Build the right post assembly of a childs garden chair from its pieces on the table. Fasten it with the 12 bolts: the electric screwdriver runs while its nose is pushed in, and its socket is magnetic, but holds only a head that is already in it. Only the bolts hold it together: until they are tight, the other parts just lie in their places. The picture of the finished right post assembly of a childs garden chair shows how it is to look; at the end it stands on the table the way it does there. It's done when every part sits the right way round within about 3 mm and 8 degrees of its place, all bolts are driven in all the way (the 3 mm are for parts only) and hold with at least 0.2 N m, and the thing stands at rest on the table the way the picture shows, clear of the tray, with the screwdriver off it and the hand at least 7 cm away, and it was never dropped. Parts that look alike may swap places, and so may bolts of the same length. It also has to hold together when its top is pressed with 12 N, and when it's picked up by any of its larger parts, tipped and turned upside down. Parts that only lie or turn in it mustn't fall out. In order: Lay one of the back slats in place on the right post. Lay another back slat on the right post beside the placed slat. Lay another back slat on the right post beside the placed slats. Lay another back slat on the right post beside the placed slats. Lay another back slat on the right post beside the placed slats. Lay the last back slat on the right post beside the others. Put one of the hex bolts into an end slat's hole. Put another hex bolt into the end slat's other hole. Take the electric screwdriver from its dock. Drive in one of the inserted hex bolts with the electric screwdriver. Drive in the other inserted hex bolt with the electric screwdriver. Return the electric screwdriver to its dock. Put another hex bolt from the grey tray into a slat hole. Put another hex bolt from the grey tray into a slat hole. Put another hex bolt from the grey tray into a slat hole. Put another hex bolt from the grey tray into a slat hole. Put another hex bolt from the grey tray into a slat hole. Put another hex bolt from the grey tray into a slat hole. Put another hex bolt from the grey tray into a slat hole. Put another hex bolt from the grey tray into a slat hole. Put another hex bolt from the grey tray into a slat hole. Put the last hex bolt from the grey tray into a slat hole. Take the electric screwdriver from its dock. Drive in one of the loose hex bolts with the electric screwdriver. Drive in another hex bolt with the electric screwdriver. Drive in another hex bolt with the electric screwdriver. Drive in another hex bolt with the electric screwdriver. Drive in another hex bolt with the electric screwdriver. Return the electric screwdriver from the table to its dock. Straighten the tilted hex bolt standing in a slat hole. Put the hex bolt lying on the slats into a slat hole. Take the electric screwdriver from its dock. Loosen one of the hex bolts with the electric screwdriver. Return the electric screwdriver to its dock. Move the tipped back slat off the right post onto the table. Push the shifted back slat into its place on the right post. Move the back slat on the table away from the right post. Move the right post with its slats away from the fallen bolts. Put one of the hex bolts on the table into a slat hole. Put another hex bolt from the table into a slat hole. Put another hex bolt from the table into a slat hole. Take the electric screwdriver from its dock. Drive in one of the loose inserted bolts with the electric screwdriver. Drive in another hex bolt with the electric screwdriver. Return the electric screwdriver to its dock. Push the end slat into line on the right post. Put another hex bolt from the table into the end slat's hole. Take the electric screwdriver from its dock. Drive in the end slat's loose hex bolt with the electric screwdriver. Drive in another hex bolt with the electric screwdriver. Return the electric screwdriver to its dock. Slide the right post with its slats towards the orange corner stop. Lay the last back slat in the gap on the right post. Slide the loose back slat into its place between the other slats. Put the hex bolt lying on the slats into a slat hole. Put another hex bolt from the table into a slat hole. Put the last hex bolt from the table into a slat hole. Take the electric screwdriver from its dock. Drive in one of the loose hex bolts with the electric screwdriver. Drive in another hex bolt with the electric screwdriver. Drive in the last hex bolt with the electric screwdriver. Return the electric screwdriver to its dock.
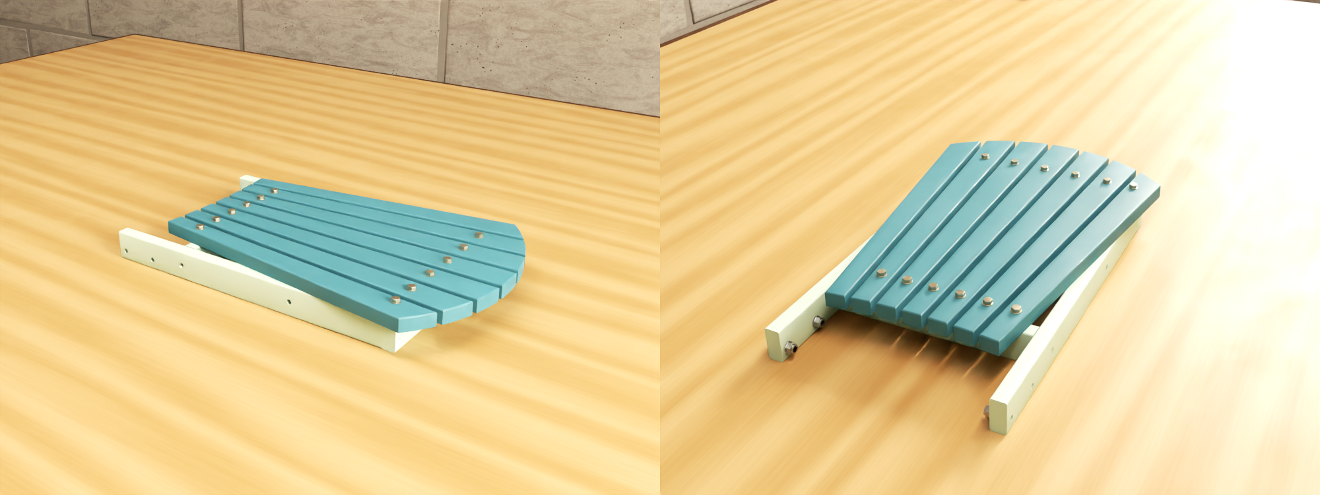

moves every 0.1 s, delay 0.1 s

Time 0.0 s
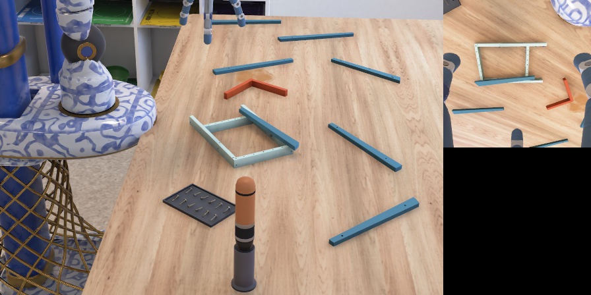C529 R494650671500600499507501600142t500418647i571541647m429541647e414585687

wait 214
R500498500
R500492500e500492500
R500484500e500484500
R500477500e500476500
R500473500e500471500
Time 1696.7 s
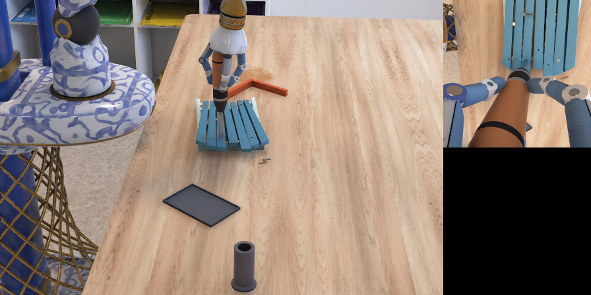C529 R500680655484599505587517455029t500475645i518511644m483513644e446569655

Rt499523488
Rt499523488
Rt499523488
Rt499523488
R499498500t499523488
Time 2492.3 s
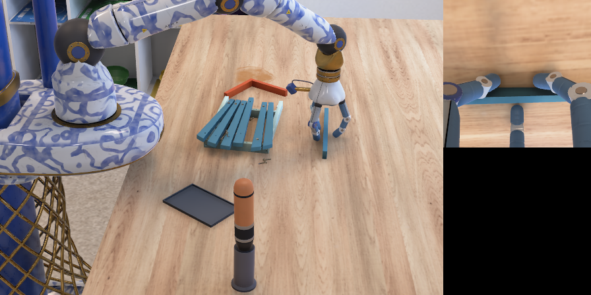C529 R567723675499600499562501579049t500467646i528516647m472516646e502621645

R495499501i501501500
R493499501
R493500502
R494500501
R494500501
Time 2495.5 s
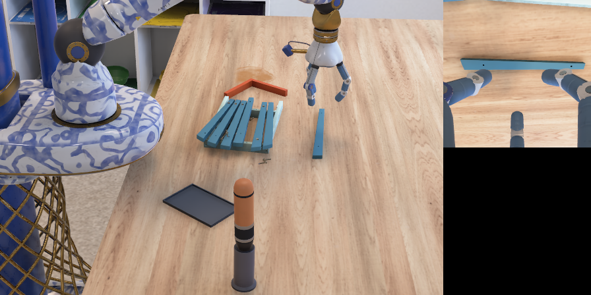C529 R564697675499600499562501579070t500457646i537521647m463522646e495605643

hold
R500499500
hold
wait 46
R496500499500498500500
R487500497500493499500
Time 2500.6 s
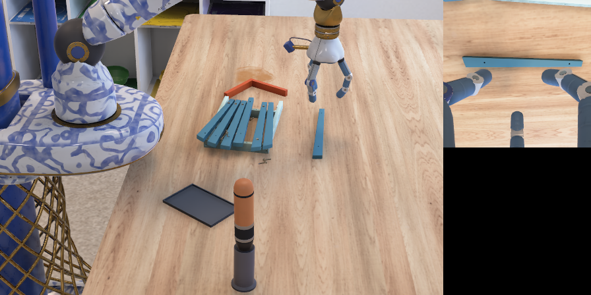C529 R564695675499600499562501579070t500457646i537521647m463522646e495605643

R477500494500488498500
R468500491499483498500
R462500489499479497500
R456501489498476497500
R452502487498474497500
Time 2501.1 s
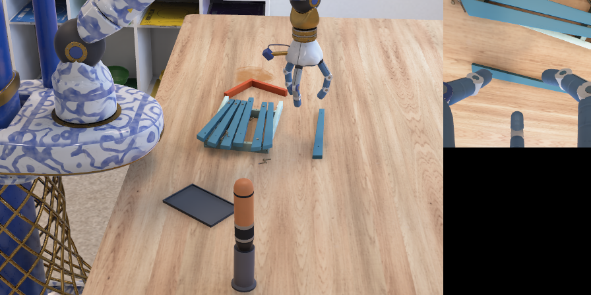C529 R547696670505600499533500594070t500457646i537521647m463522646e484589636

R450502487497473498500
R451502486497473498500
R454502487497475499500
R459502488496478499500
R464503490496480499500
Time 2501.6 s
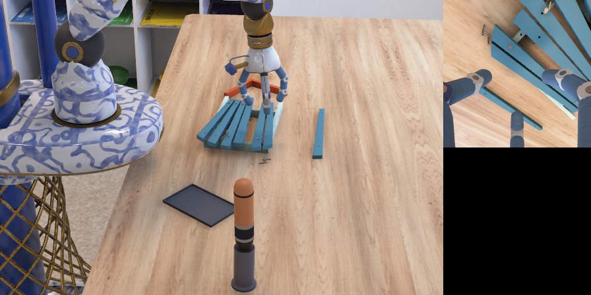C529 R523697662511599497488504599070t500457646i537521647m463522646e469577631

R468504492497483499500
R472504493498489500500
R477506494499494500500
R484509495
R490509497
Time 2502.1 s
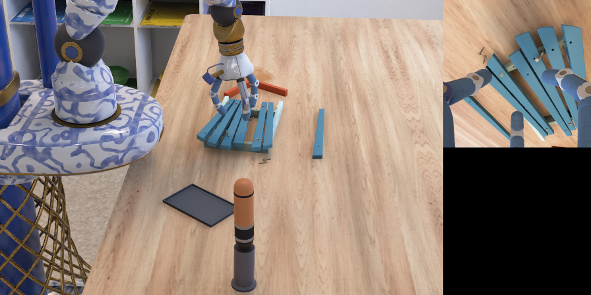C529 R510700658514599496470508595070t500457646i537521647m463522646e462572632

hold
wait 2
R500500500
hold
R500500500500499500500
hold
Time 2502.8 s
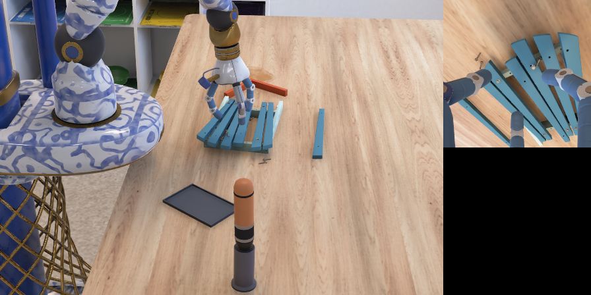C529 R509701657513599496470508595070t500457646i537521647m463522646e463573632

R500500500500500500500
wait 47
R500501500
R500506499
R500511499
R501514499
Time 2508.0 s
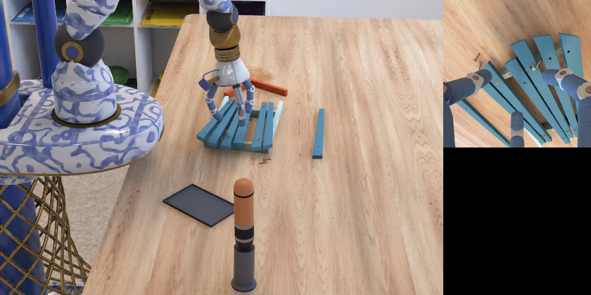C529 R509703657513599496470508595070t500457646i537521647m463522646e464573632

R500515500
R500513500
R500511500
R500509500
R500507500
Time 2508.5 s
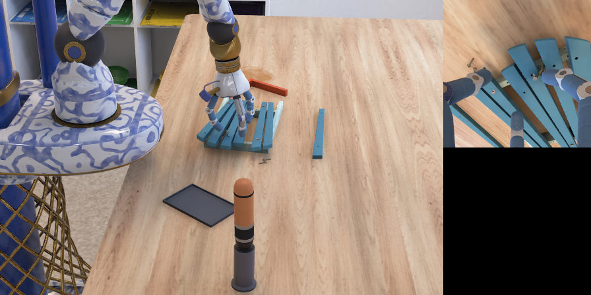C529 R509710657513599496470508595070t500457646i537521647m463522646e470577635

R500505500
R500503500
hold
R500500500
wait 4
R501500500
R502500499
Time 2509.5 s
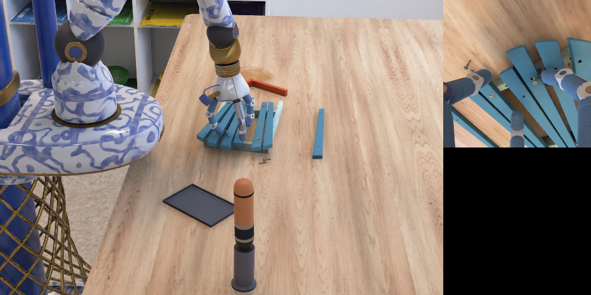C529 R509712657513599496470508595070t500457646i537521647m463522646e471578636

R502500499
R502500500
R502500500
R502500500
hold
